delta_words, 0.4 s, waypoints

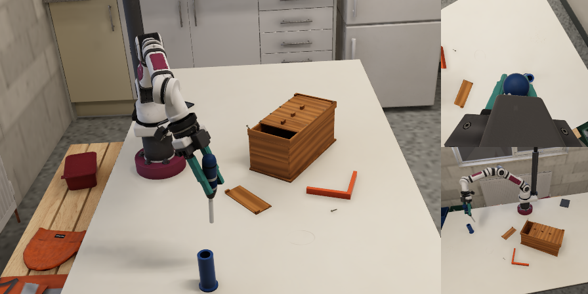R -70 711 1085, 36 91 -19, -59 6 -80, 33. Camera 975, -4 49 87, 100 8 0

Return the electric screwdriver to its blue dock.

R left 22 down 18 near 58 tipnear 7 ccw 3 tipright 3 close 33
